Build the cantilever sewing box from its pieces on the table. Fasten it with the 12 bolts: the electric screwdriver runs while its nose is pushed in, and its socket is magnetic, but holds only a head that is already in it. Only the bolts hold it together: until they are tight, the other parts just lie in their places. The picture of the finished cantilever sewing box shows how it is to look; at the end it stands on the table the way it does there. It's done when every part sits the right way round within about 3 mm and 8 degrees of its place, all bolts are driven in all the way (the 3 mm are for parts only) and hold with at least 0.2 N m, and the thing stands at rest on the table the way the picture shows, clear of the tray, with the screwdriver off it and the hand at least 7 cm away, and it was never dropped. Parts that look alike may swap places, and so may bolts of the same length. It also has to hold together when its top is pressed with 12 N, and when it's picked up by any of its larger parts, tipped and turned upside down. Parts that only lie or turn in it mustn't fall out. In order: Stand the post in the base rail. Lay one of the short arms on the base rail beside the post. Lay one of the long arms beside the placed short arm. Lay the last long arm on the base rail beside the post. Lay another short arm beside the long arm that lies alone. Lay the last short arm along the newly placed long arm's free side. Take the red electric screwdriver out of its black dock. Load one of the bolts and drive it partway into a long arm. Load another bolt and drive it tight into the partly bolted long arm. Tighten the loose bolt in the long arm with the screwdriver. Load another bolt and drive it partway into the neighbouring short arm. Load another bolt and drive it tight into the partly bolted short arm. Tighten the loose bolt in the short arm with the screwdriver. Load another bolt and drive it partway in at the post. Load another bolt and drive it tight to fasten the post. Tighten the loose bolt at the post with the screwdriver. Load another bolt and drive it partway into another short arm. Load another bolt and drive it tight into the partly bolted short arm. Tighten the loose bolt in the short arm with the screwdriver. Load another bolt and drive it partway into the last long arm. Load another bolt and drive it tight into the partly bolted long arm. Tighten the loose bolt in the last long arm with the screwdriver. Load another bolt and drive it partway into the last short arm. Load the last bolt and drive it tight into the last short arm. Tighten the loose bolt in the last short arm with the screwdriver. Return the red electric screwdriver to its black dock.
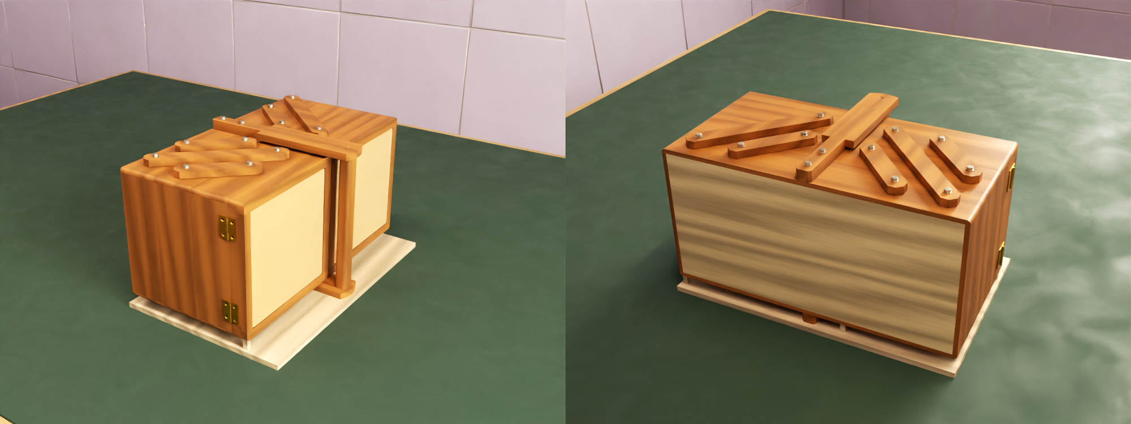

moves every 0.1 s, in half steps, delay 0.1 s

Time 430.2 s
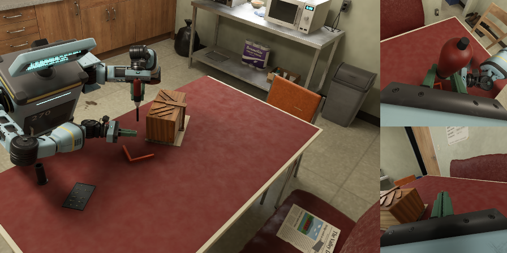C536 R458742560599510507507500400002e358721495 L458700562505571430400500493033e467714655

L499534487
L501520503
hold
hold
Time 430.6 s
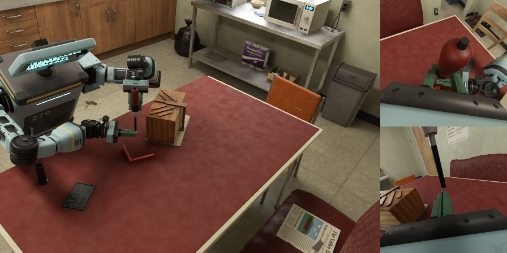C536 R458743560599511507507500400002e358721495 L457707556505571430400500493033e467718653

hold
hold
hold
hold
hold
hold
hold
hold
hold
hold
hold
hold
L500498500
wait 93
R500496500
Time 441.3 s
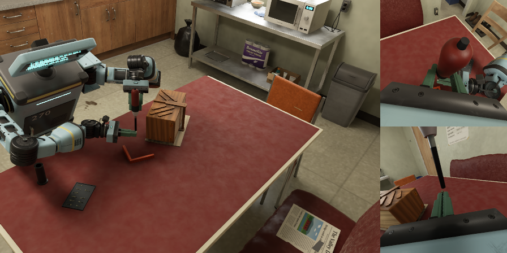C536 R458743560599511507507500400002e358721495 L457707557505571430400500493033e467718653

R500490496
R498488493
R497488497
R498490499
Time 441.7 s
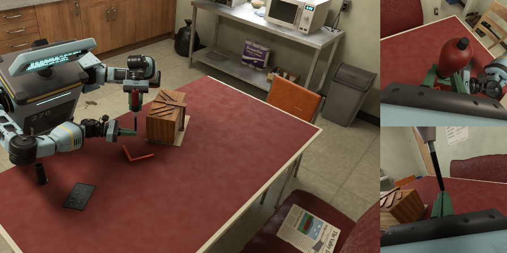C536 R457741559599511507507500400002e357720495 L457707557505571430400500493033e467718653

R498490499
R501486498
R501484498
R501486498
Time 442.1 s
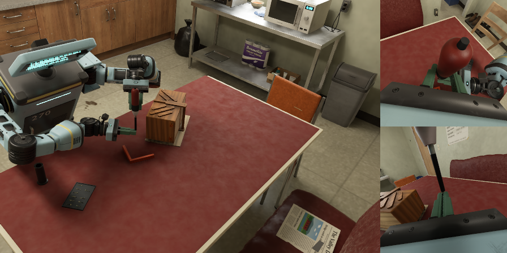C536 R457739559599511507507500400002e357719494 L457706557505570429400500493033e467718653

R500490500 L500506500502502501500
hold
L500508500
R497496501
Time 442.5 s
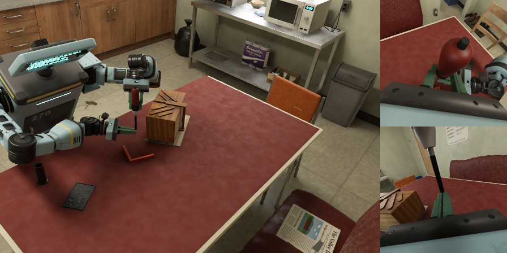C536 R457738559599511507507500400002e357718494 L457706557504570429400500494033e467718653

R500496500
R501498498
R500502500
R500504500
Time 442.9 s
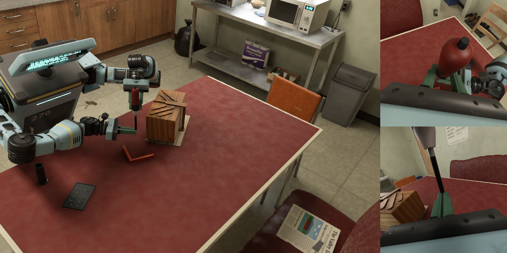C536 R457738558599511507507500400002e357718494 L457706557505570429400500494033e467718653

R500506500
R500506500
hold
R500502500
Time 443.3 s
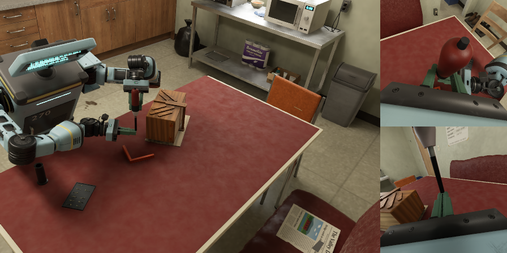C536 R457739559599511507507500400001e357719494 L457707557505571429400500494033e467718653

hold
hold
hold
hold
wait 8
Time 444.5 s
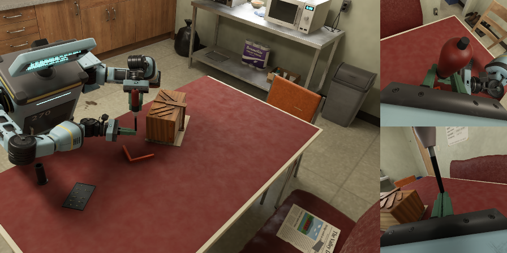C536 R457740559599510507507500400001e357719494 L457707557505571429400500494033e467718653

hold
hold
hold
hold
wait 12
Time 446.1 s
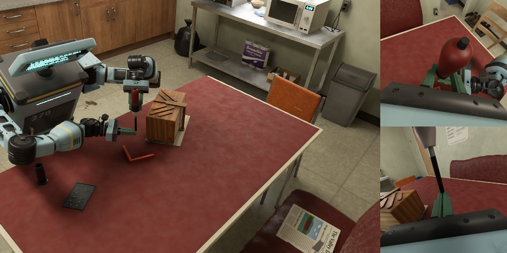C536 R457740559599510507507500400001e357719494 L457707557505571429400500494033e467718653

hold
hold
hold
hold
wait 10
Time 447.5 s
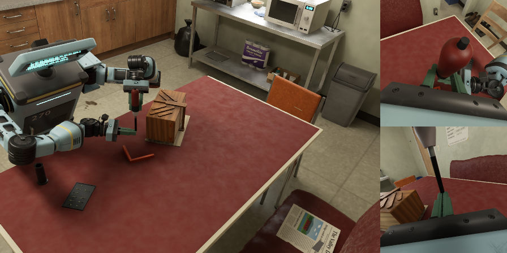C536 R457740559599510507507500400001e357719494 L457707557505571429400500494033e467718653

R500502500500500500514
R500502500500500500510
hold
hold
R496500500500500500497
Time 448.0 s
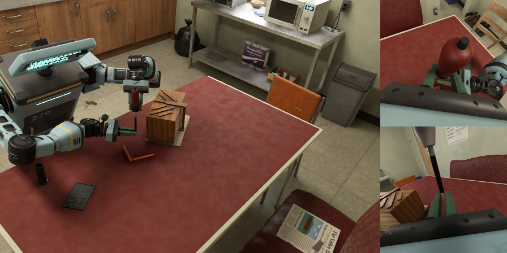C536 R457740558599510507507500400011e357720494 L457707557504571430400500494033e467718653

R483504500
R465512495500500504500 L500494500
R442526489499500521500 L499482502
R426536476499500536500 L504470512
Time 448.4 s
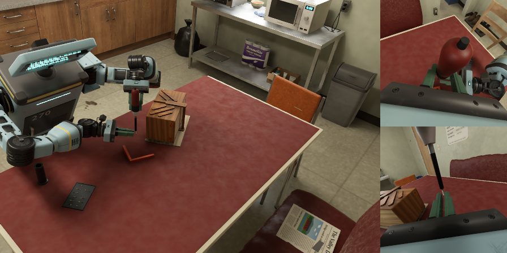C536 R453741558599512507507500400007e355720492 L457707557504571430400500494033e467718653

R417544464501502548500 L514458537
R413550452501502554500e451422465 L524456562
R414550444500502556500 L535466582e489484569
R416552440500502558500 L541478590
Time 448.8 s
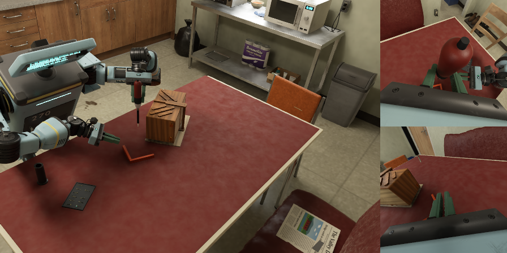C536 R436750551590543506506502400007e346707484 L460699564504571430400500494033e467715657

R419550442499504559500 L542482593
R417560441500504562500 L542494593
R418556439501504560500 L541492597
R420558435498506561500 L542494599
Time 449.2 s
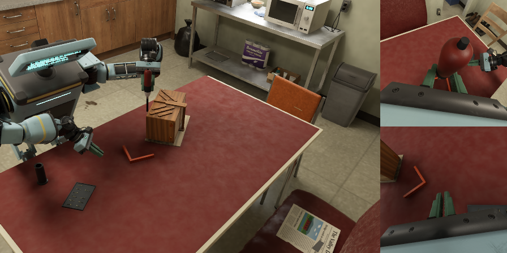C536 R418762538564577504502504400007e336691482 L469695584504571429400500494033e462713675

R423564439498506563500 L544498598
R431568444498504561500 L546504594
R442574450498504557500 L546506592
R456572464498504546500 L545506590
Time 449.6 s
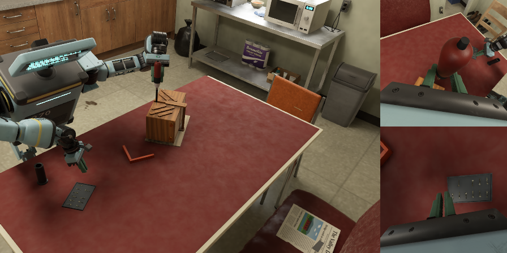C536 R401776524523597501497502400007e334686482 L478695606504571429400500494033e452711693

R475558482498502529500 L543510591
R491540496498502512500 L542512593e444466552
R498518499 L541514595e453474540
R500504500500500500500 L541520597
